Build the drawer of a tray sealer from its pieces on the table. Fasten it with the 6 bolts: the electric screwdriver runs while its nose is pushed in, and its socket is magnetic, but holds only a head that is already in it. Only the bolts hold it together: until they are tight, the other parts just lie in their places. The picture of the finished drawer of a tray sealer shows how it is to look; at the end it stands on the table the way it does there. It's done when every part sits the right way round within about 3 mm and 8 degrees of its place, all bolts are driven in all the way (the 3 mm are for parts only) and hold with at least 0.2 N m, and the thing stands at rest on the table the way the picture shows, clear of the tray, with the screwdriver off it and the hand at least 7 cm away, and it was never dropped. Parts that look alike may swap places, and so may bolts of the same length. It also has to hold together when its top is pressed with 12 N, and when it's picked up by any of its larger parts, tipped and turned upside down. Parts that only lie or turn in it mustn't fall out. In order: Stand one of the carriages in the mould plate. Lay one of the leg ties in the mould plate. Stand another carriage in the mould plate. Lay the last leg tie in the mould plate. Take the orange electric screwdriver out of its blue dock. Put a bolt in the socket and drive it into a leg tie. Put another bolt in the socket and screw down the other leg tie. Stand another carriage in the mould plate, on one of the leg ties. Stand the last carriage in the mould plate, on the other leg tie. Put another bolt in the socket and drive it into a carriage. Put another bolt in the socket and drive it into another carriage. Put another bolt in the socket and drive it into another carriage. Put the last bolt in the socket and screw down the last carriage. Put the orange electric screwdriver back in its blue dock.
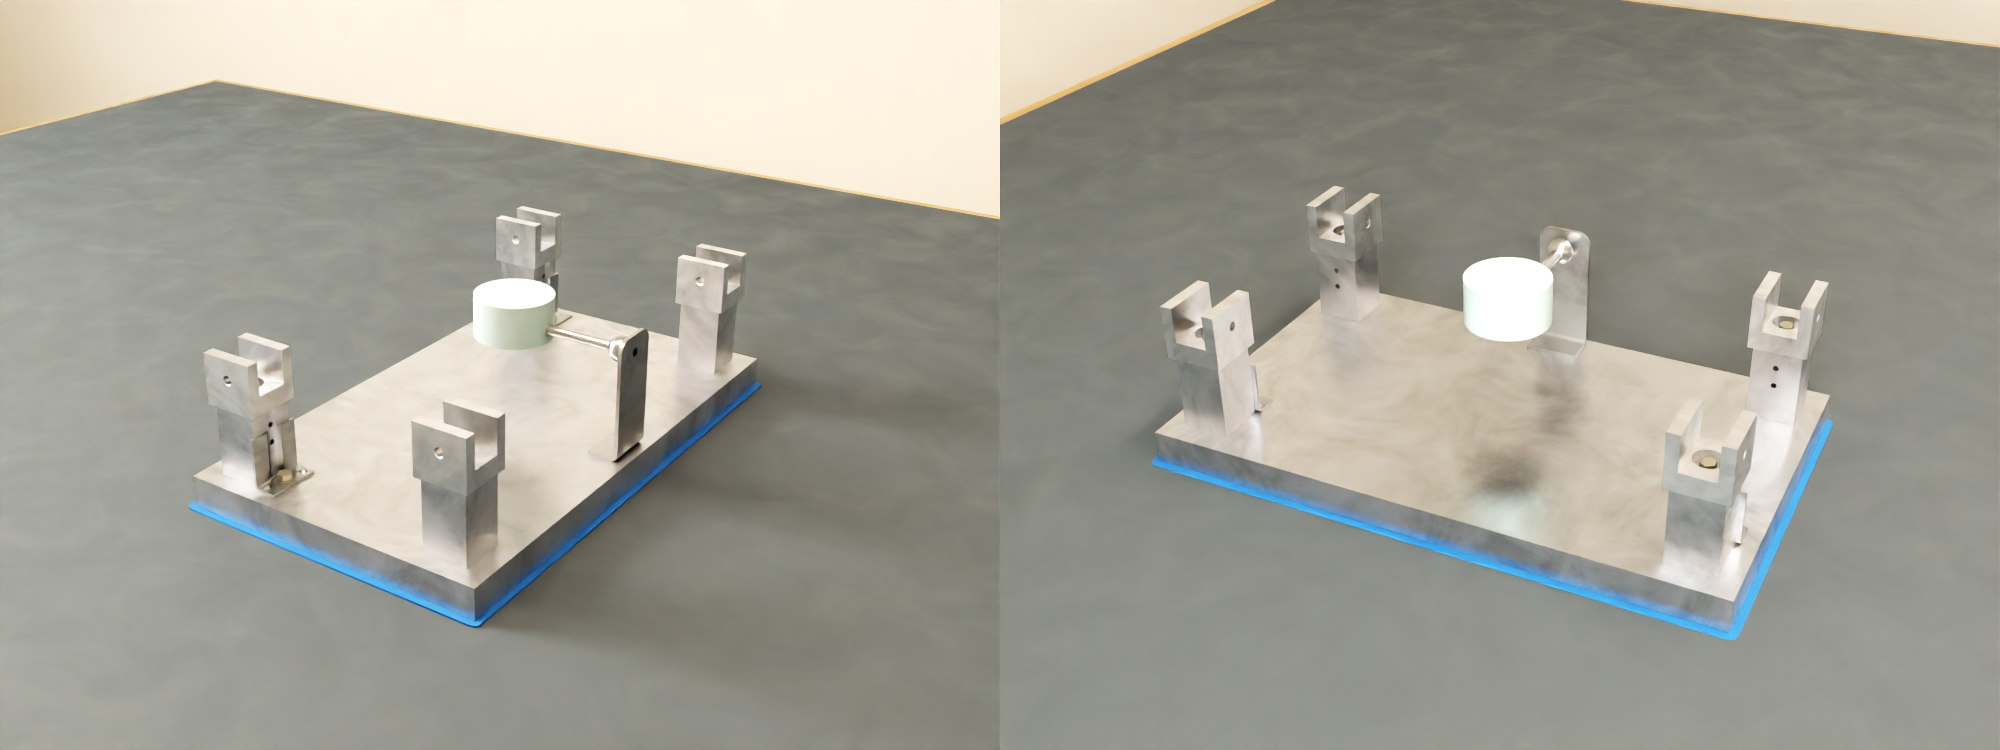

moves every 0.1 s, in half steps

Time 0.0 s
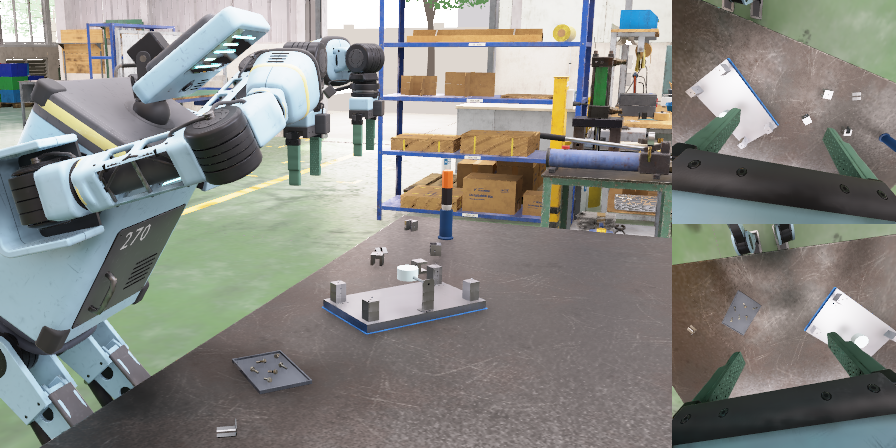C513 R485563600500600500528500596110e457539535 L516563695500600500528500596110e452518737

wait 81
R500502500 L500502500
Le501492502
R500502500 L500502500e502484503
Le500478504
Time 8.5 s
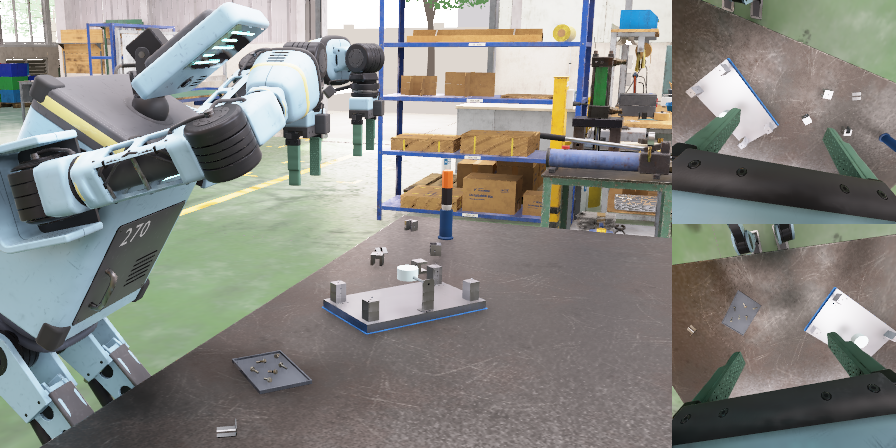C513 R485563600500600500528500596110e457537535 L516563695500600500528500596110e452516738

Le502478503
Re496484493 Le502474503
Re494482494 Le502470503
Re494480494 Le501468502
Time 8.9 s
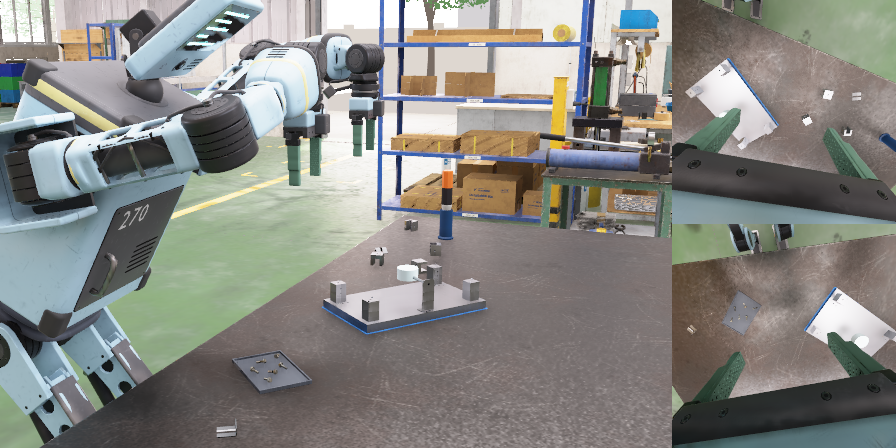C513 R485563600500600500528500596110e456534533 L516563695500600500528500596110e453510738

Re493480495 Le501468502
Re493480495 Le503470501
Re492480498 Le502472499
R500500500 L500500500e502476499
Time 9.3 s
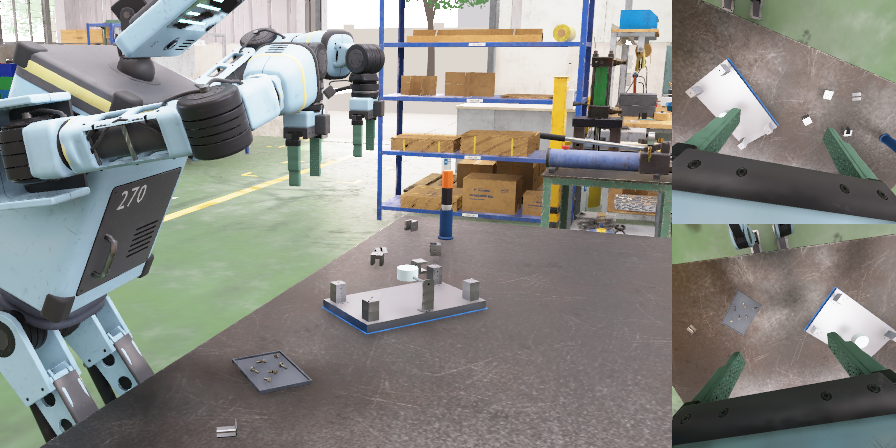C513 R485563600500600500528500596110e454529533 L516563695500600500528500596110e453503739

hold
R500496500 L500496500e500488500
R500500500
L500496500
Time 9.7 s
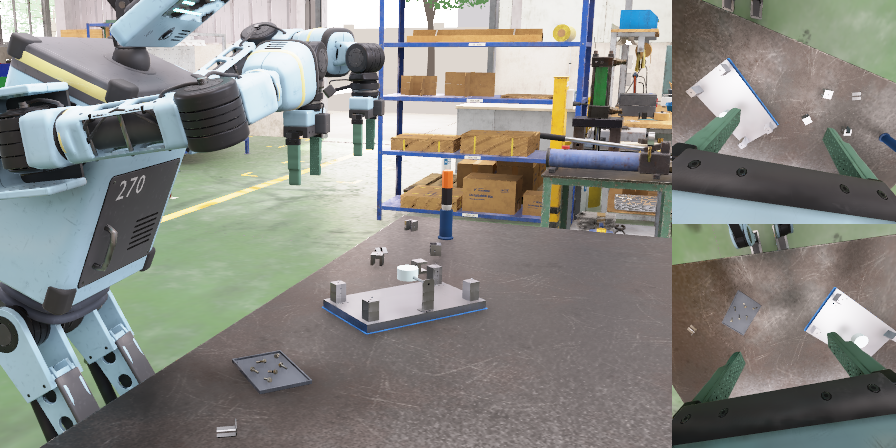C513 R485563600500600500528500596110e453527533 L516562695500600500528500596110e453500739

hold
hold
hold
hold
B500501500
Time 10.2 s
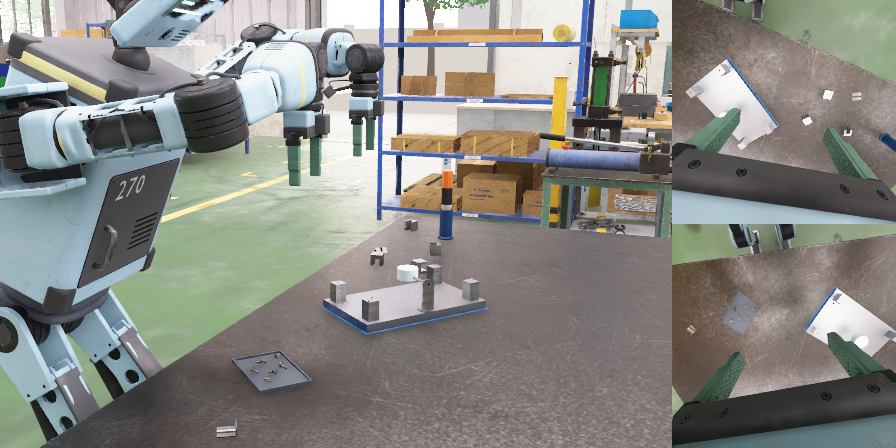C513 R485563600500600500528500596110e454527532 L516563695500600500528500596110e453501739

B502504500
B506508500
B510513500
B513518500
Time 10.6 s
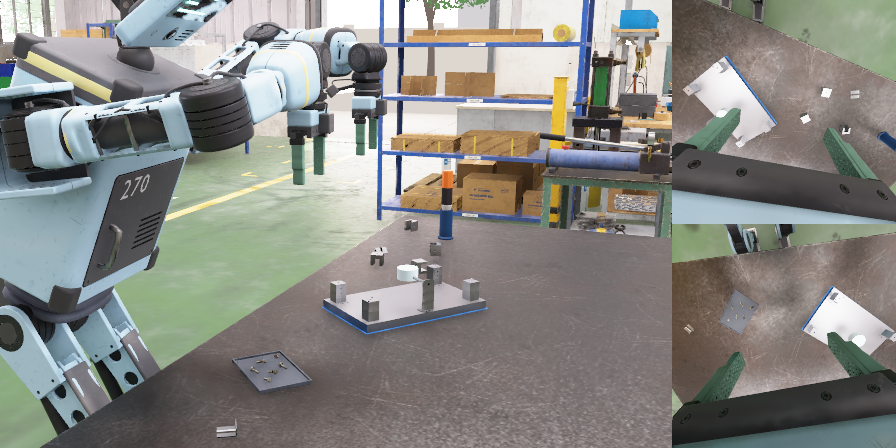C513 R488563602500600500528500596110e457527535 L519563697500600500528500596110e456501741

B515523500
B518527500
B520530500
B522532501
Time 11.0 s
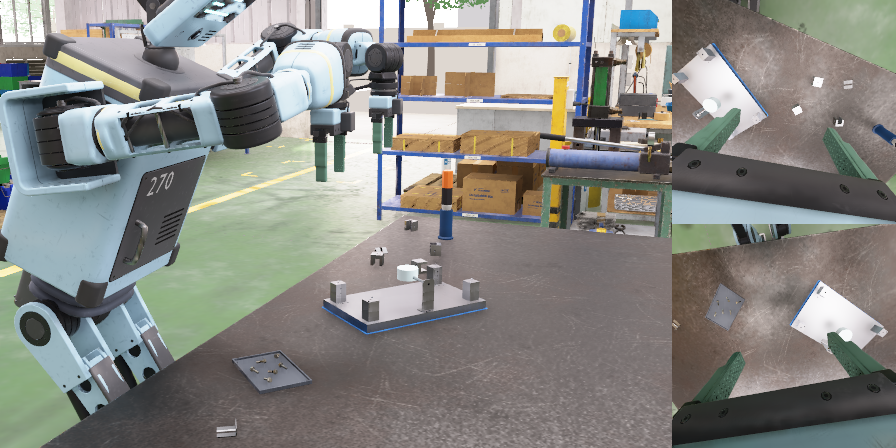C513 R499563612500600500528500596110e467527544 L530563707500600500528500596110e467501750

B523534501
B524535500
B524536500
B525536500
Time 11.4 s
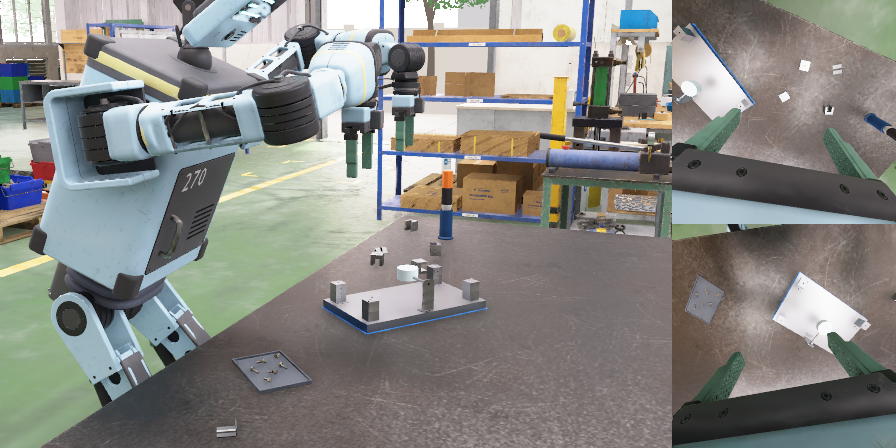C513 R513563624500600500528500596110e482527556 L544563719500600500528500596110e481501762

B524535500
B523534500
B522532500
B520529501
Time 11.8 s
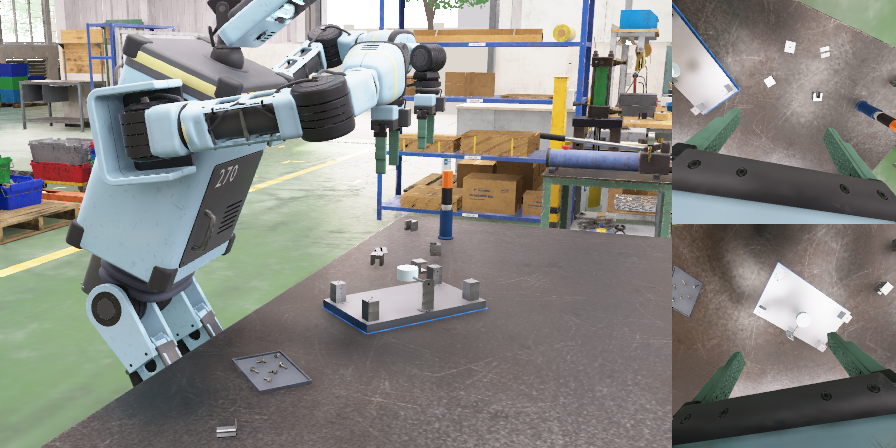C513 R528563636500600500528500596110e496527568 L558563731500600500528500596110e495501774

B517526501
B515522500
B512518500
B509513500
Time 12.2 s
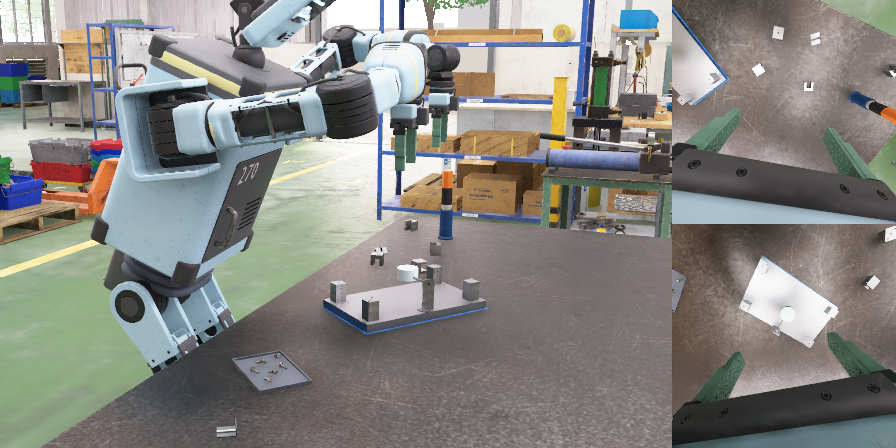C513 R537563644500600500528500596110e505527576 L568563739500600500527500596110e504501782

B506508500
B502504500
hold
hold
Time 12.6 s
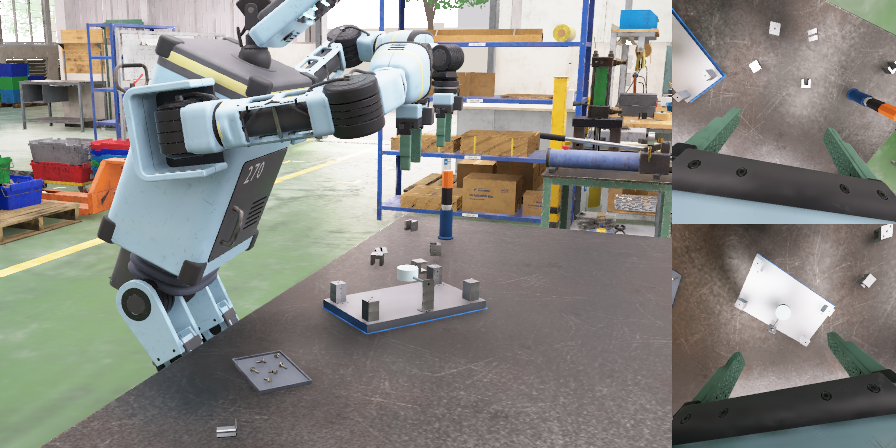C513 R539563645500600500528500596110e507527578 L569563740500600500527500596110e506501784

L500500500
R502500499
hold
hold
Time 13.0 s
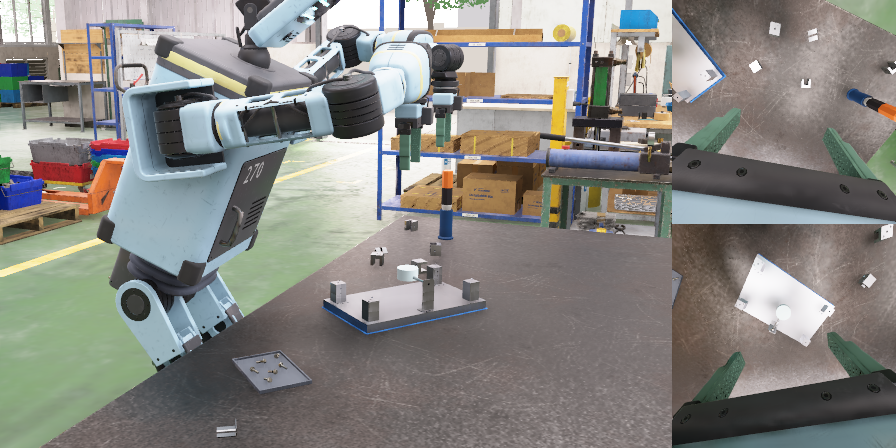C513 R539563645500600500528500596110e507527577 L569563740500600500527500596110e506501784

hold
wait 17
L499500503
L498502508500498500500
L496502514500496500500
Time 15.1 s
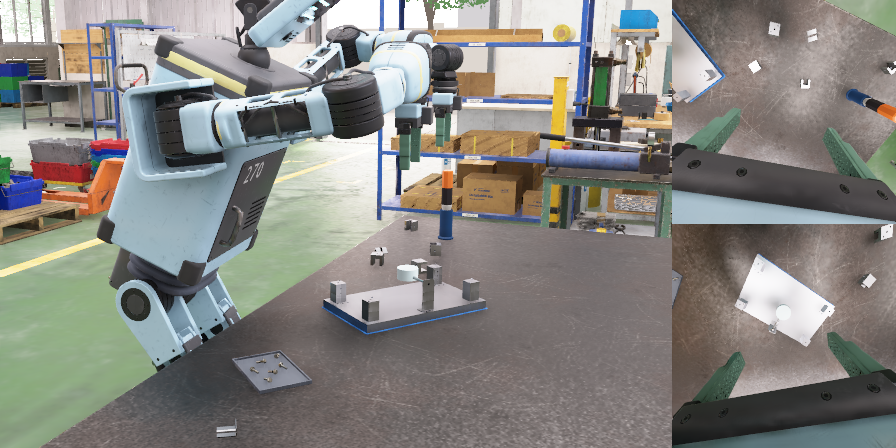C513 R539563645500600500528500596110e507527578 L569563741500600500527500596110e506501784

L496504521502494499500
L495506528502492499500e484504512
L491508533500490500500
L489510537500488500500e477510520
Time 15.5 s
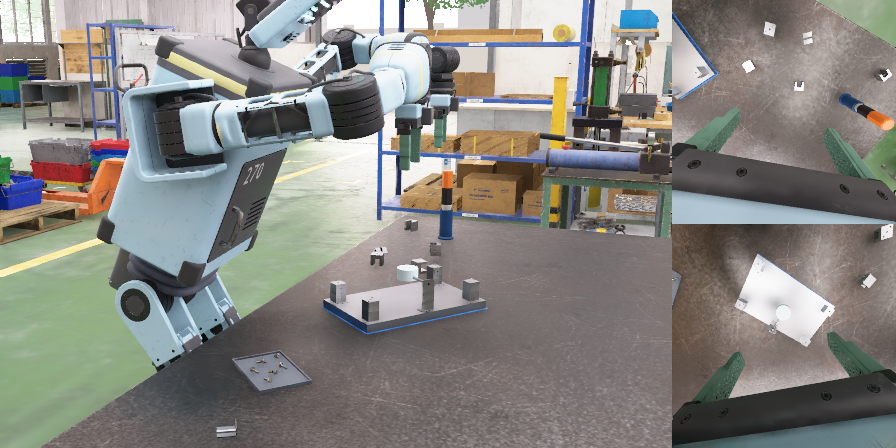C513 R539563645500600500528500596110e507527577 L568564747500600501521499598110e502503787

L486514540499486498500
L485518541500486500500e473516525
L482524541498486501500
L479528540498486501500e473524525
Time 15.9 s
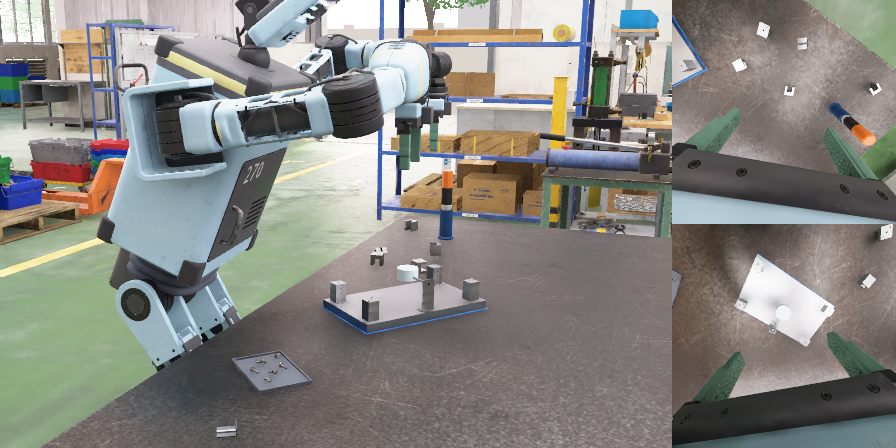C513 R539563645500600500528500596110e507527578 L564568756501600500510500599110e497507793

L477534536499486503500
L477536532497486502500
L476542523495486503500
L477548516496488505500
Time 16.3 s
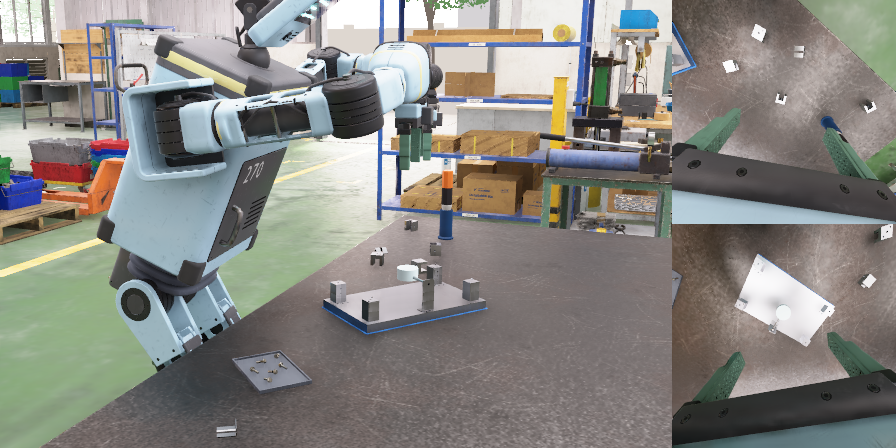C513 R539563645500600500528500596110e507527577 L559577763499600497499503600110e491516799

L478550506496492505500e487544517
L478552494494494506500e491554517
L480554486494494506500e497556511
L484554477496496505500e502556508
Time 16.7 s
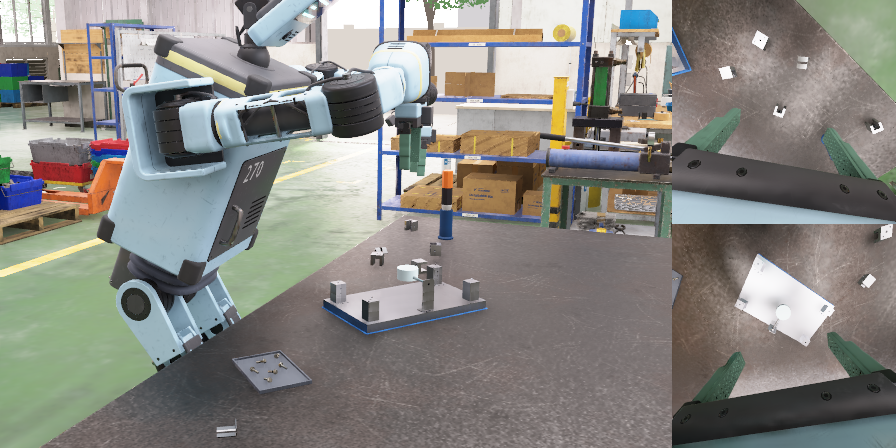C513 R539563645500600500528500596110e507527577 L555588762496600492494507600110e489527802

L486552464495500503500e509556504
L489544458495504503500
L490546450496506505500
L491542445497506502500
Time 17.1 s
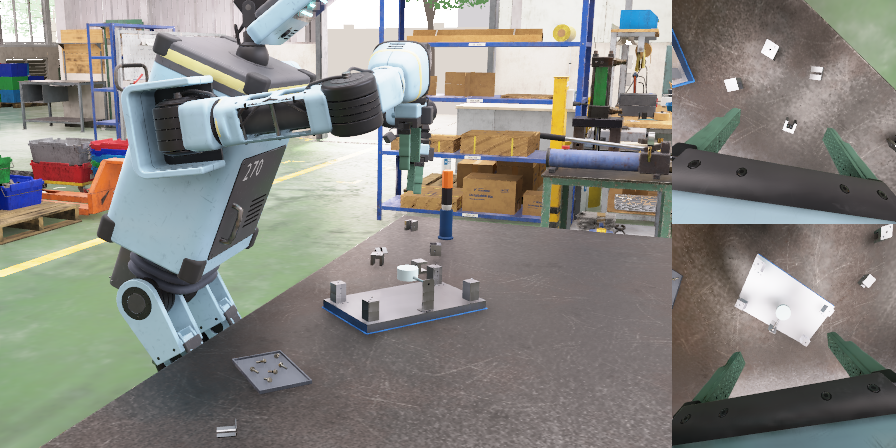C513 R539563645500600500528500596110e507526578 L552599753492599489495511599110e492538802

L496534442497508499500e528544488
L497528439498510501500e535536484
L499522434500514500500
L499518434501514497500e540524477
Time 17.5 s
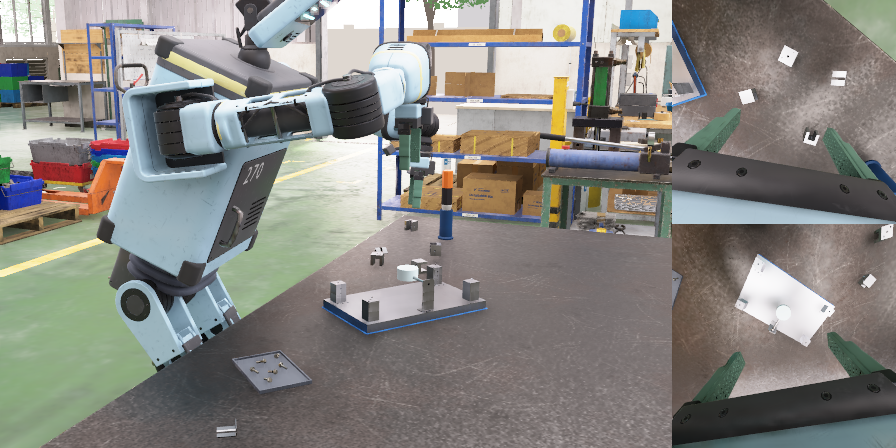C513 R539563645500600500528500596110e507527578 L551605740491599488503512599110e499547798

L496516442502514496500e538514478
L499510447502514496500e538508478
L499508450505512497500
L499502454504512495500e534502475
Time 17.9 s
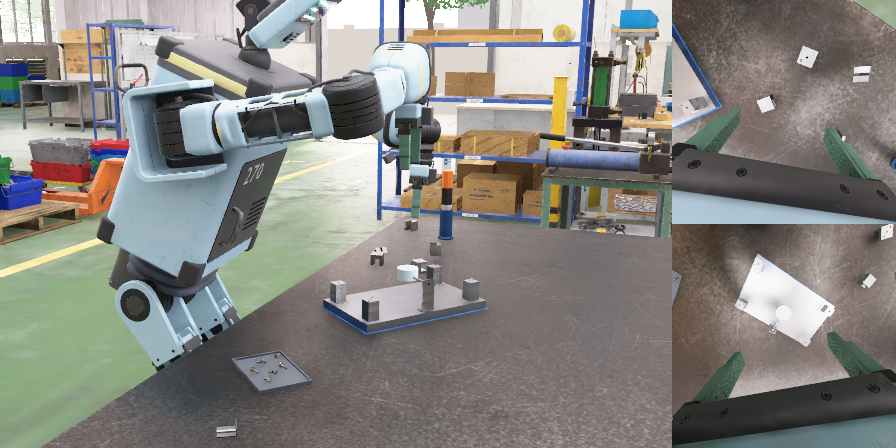C513 R539563645500600500528500596110e507527578 L551608728493599492513509599110e508550793

L499504462504512495500
L502500467506510494500e527494479
L499502470506510494500
L501498474504510495500e523492484
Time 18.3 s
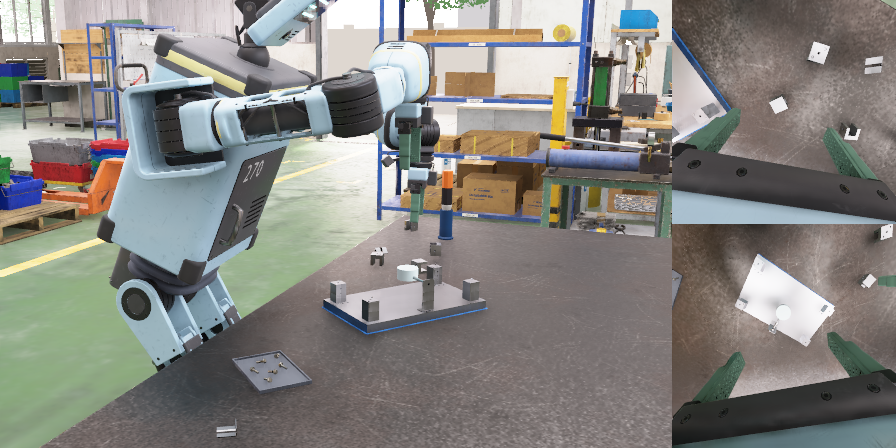C513 R539563645500600500528500596110e507526578 L551608720497600497522504598110e514550788

L500502479504508495500
L501498486504506495500e515492489
L500496488502504496500
L500498493
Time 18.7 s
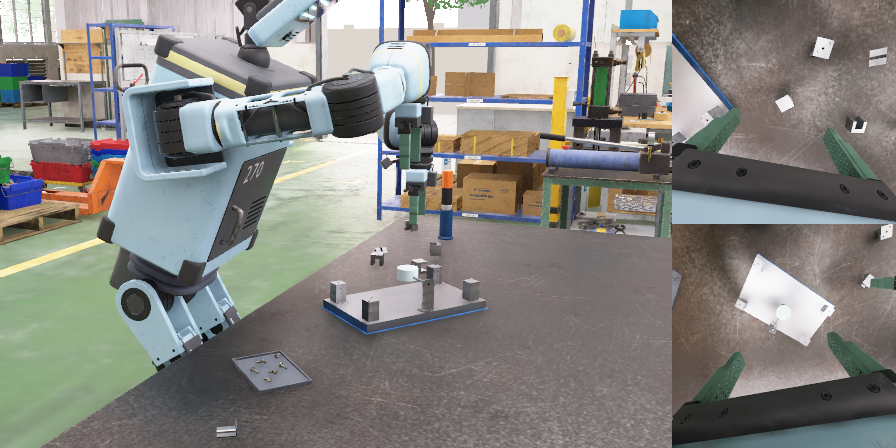C513 R539563645500600500528500596110e507527578 L551608716500600500527500596110e518548786

L500500496500502500500
hold
hold
hold
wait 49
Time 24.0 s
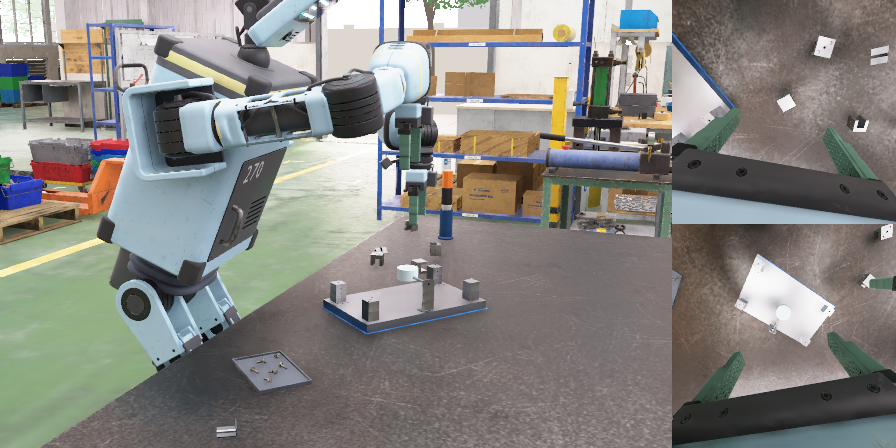C513 R539563645500600500528500596110e507527578 L551608716500600500527500596110e518548785

R498504492500502500460 L503504501499496503460
R492512474500506500460e489492469 L506514503495488515460
R484522452500510500460e479490448 L511526507488478528460e504504495
R476530431500514500460 L517536509486468540460
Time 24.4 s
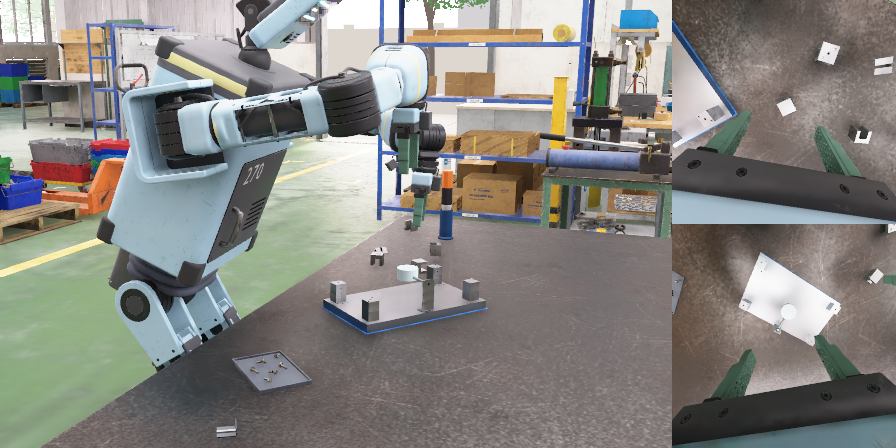C513 R537566640500600500532500595071e505526571 L552612717488599495518507598077e519549785

R472534419500518500460 L521540509486460547470
R471542410501520502460 L522550510489458553500
R472536412500518500471 L526542513492462553500
R471536418498516501500 L523540512494466554500
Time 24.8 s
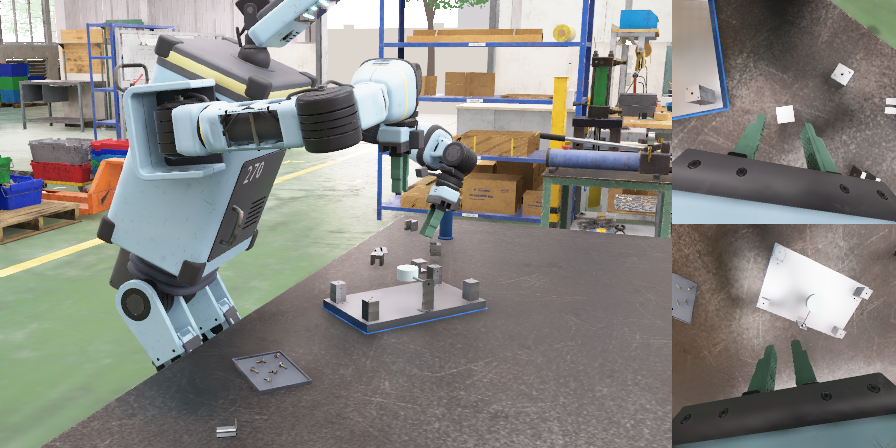C513 R531574621501600500544500590014e496531553 L557621719456587478483516597047e524555779

R473536421499516503500e447516436 L522540510498470552500
R475534425501516502500 L513542506502474547500
R477530428500516500500 L505542504503478545500
R475532425500516500500 L496544500503482537500
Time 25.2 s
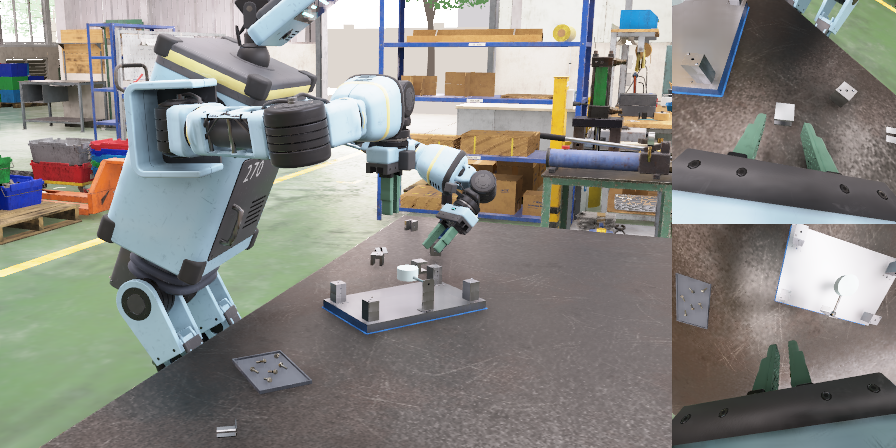C513 R525581604500600500555500583014e483535540 L560630720432565466459506591047e531565764

R473532418500516500500 L485536495503490521500
R470538413500518500500 L480526493503496510500
R467540411498520501500
R465540412498520501500 L497502499
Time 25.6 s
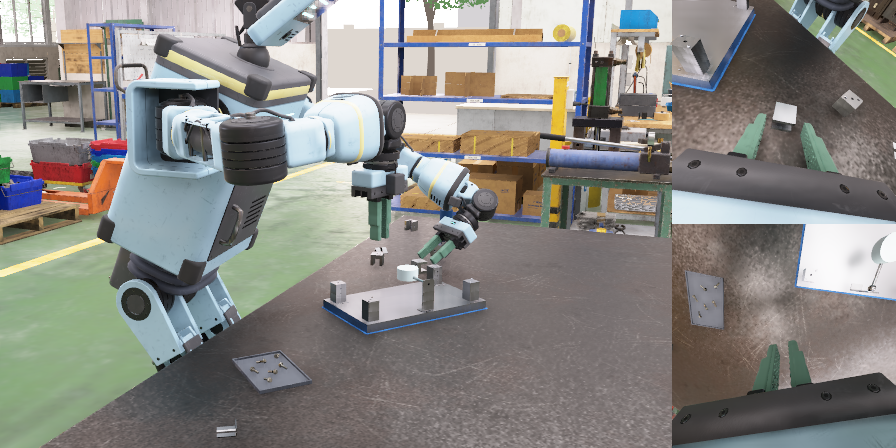C513 R519590585500600500566500575014e467540528 L557635719427557463454499589047e531570760

R461538414500520500500
R457540414500518500500
R457540414500518500500
R455542418500520500500
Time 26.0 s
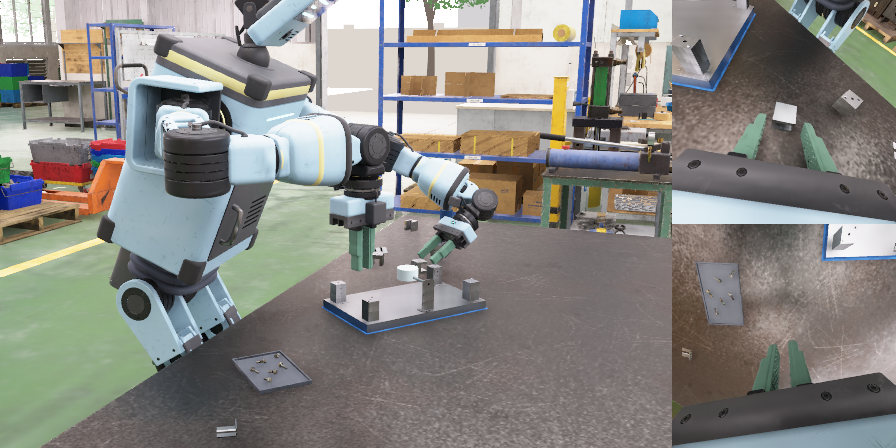C513 R510598566500600500576500565014e447543521 L557635719427558463454500589047e531570760

R452542421500520500500
R449540423498518501500
R444540424498520501500
R441540426500520500500
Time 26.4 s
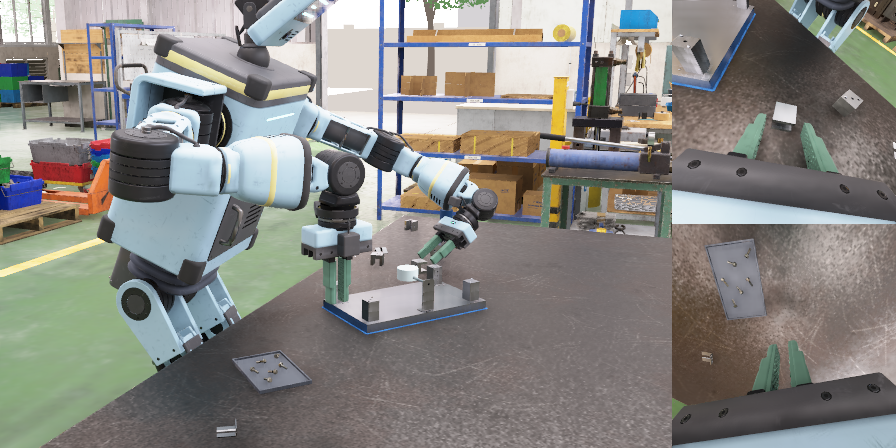C513 R498608548500600500585500552014e428544519 L557635719427558463454500589047e531570760

R441536426500518500500
R442536427500518500500
R441536430500520500500
R439536431500520500500
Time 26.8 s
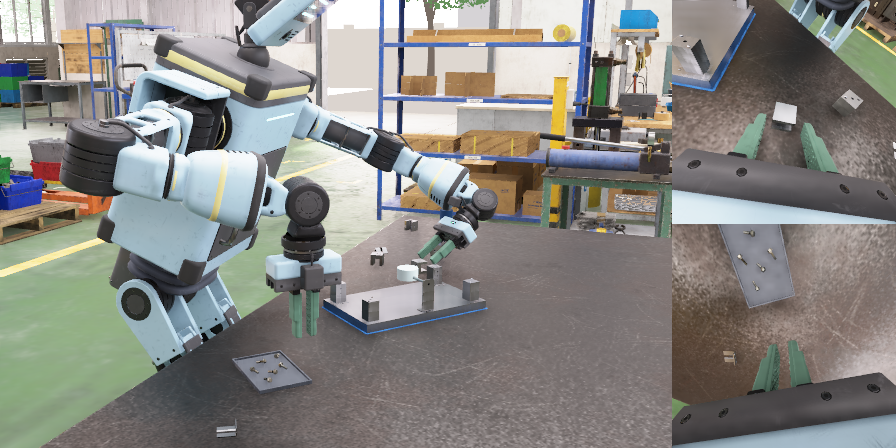C513 R485616532500600500592500539014e412541520 L557635719427558463454500589047e531570760

R438536432500520500500e444490514
R436538433500518500500 Le502498503
R435538436498518501500e455492514 L500500500
R439538438497518499500 Le501494497
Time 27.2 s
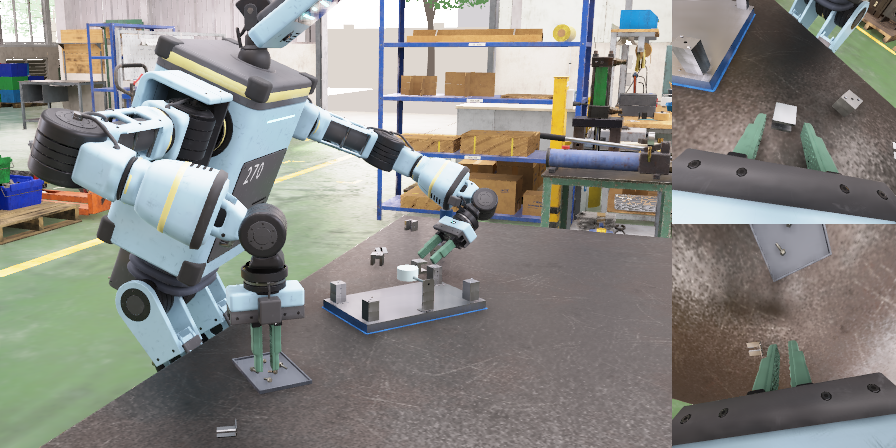C513 R471624517500600500597500525014e401538523 L558635719427558463454500589047e531570761

R446548446500516500500
R461548456500512500500e494502501
R477552476
R492534491499502498500
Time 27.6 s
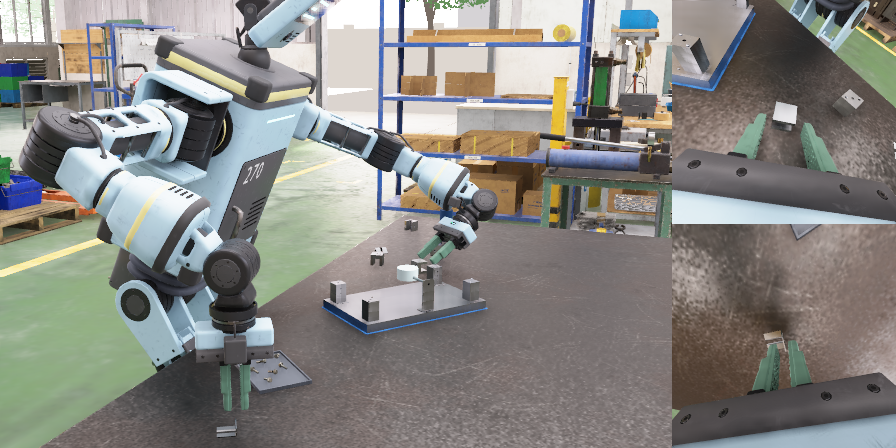C513 R462635508500600500599500517014e400538524 L557635719427558463455499589047e531570761

R496514498
hold
hold
hold
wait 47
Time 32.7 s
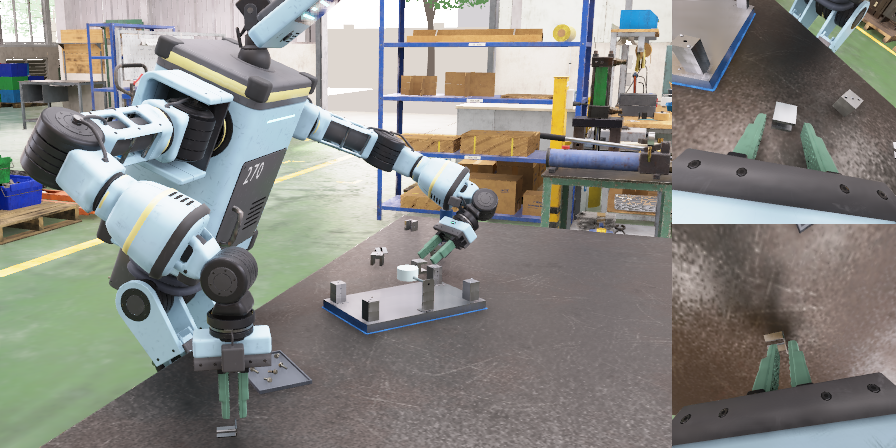C513 R461637508500600500599500517014e400539524 L558635719427558463454500589047e531570761

L493506495
L482514492
L476518491498500501500
L477518488
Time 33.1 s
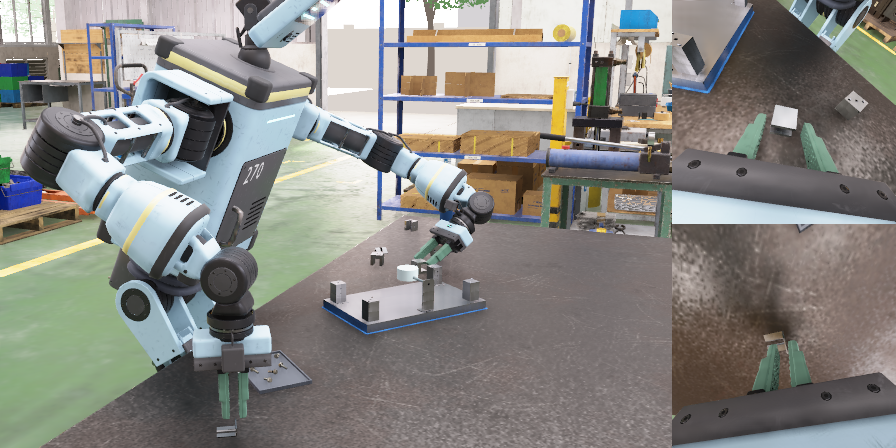C513 R461637508500600500599500517014e400539524 L554638718427558463454500589047e530571762

L482514489
L490510494
hold
L497502499
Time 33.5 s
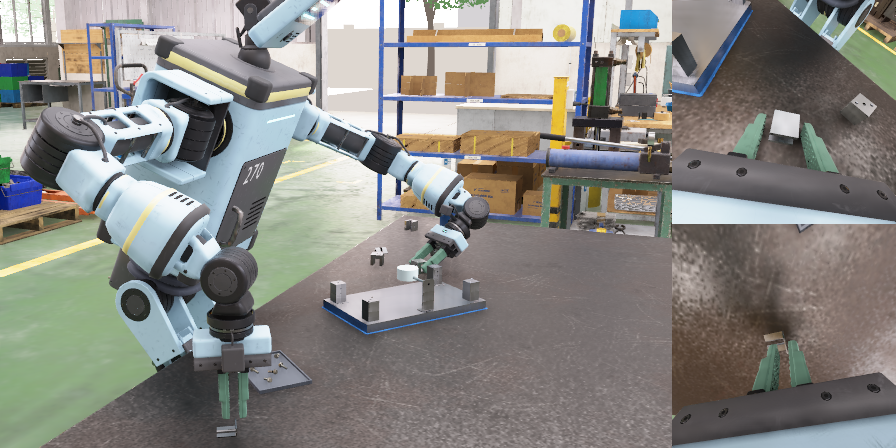C513 R461637508500600500599500517014e400539524 L552640716427557463454500589047e529572763

L499502498500498500460
L500502500500498500460
L500500500500500500460
L500500500500500500490
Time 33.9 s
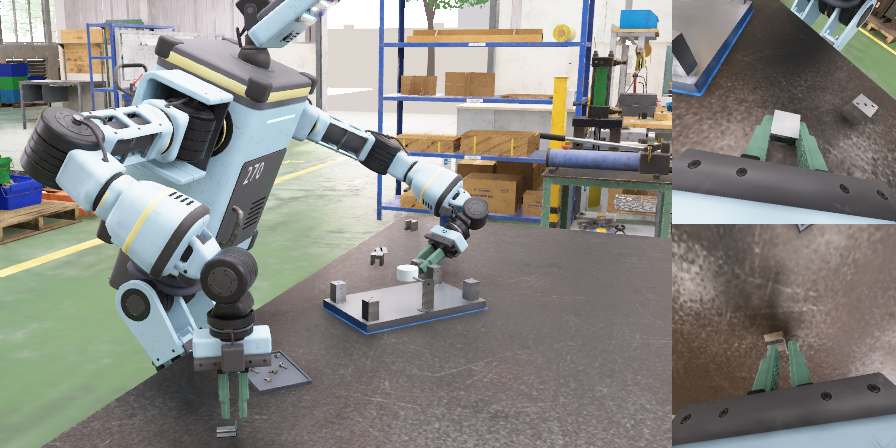C513 R461637508500600500599500517014e400539524 L551640716427557462454500589031e529572763

L500498500500500500490
L500498500500500500490
hold
hold
hold
hold
hold
hold
hold
L500500500
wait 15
L501484497499502498500
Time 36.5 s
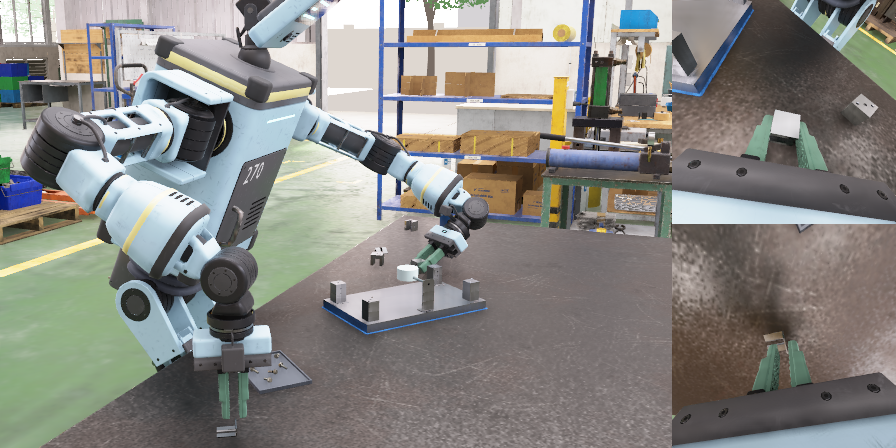C513 R461637508500600500599500517014e400539524 L551640716427557462454500589031e529572763

L501460495495504496500
L510448481482514489500
L516448463468528481500
L520456451460538475500e517484481
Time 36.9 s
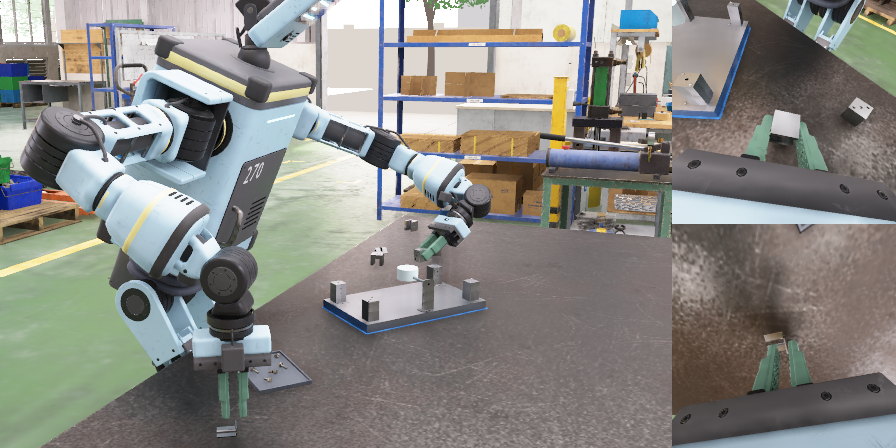C513 R461637508500600500599500517014e400539524 L553630712428559463465516592031e530568765

L521468449455540471500
R500502500 L521478449455540471500
L519484450456542472500
R500500500 L519488450458542471500
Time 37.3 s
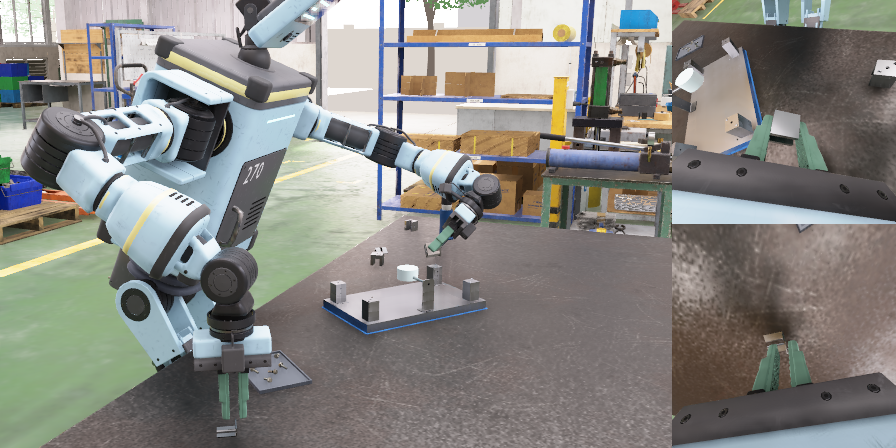C513 R461637508500600500599500517014e400539524 L558625700430562465502550586031e534568758

L519492450457542470500
L518494448457544470500
L518496448458544471500
L518496448458544471500e516498456
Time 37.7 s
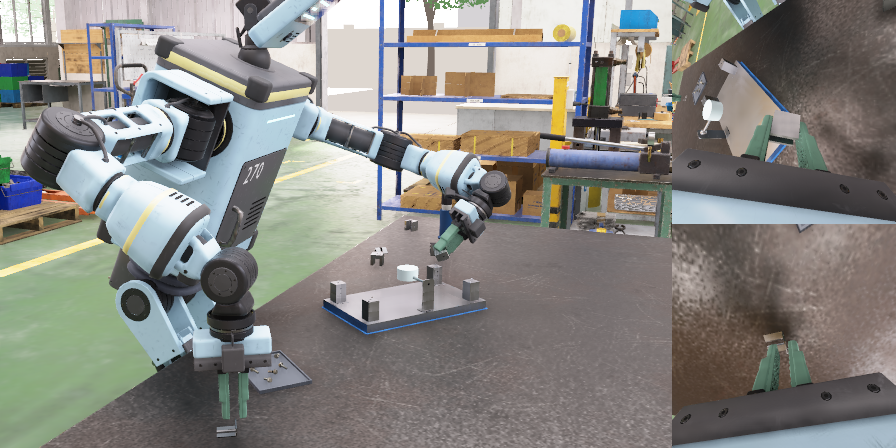C513 R461637508500600500599500517014e400539524 L562624689434567466541570559031e537569750

L517496449460546470500
L517496449461546472500
L518496448461546472500
L517492449461548472500
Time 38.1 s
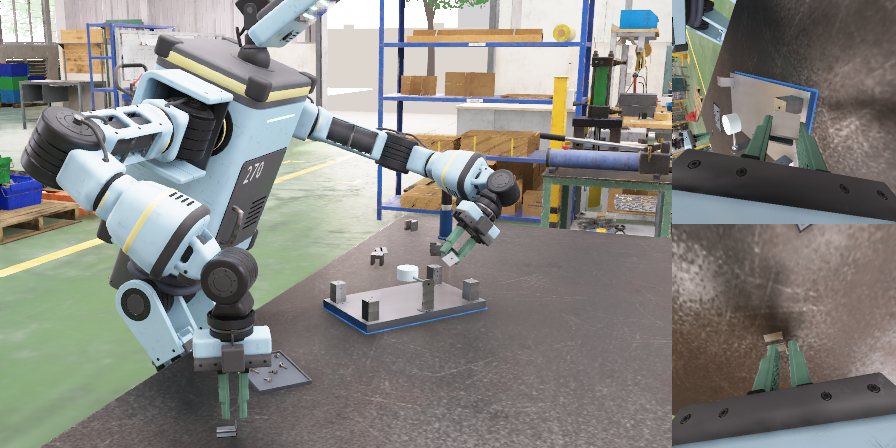C513 R461637508500600500599500517014e400538524 L566623678437571468570570517031e539569740

L514490448462548471500
L512490449462548471500
L513490451462548471500
L513490451463550473500
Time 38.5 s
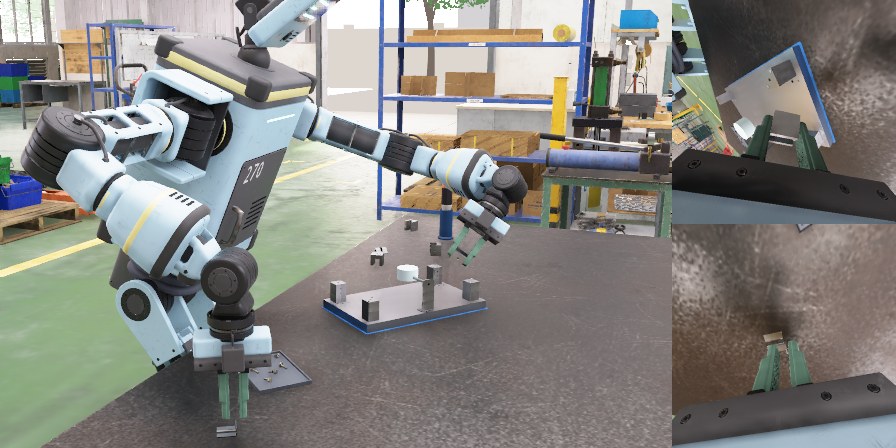C513 R461637508500600500599500517014e400538524 L569621666442575469581551470031e541568730

L512488449465550472500
L512488449465550472500e507482457
L514488448465552472500
L512494449468550472500
